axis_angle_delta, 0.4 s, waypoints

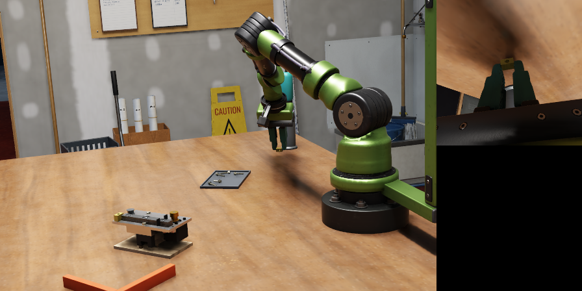R -19 -575 38, -18 -34 -92, 87 -49 1, 16. Camera 561 1185 455, -22 -95 -22, -97 24 -7

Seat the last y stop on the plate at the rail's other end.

position: 3.6 3.4 3.6; rotation: 0.13 -0.01 0.99 13.8; gripper: 0.0
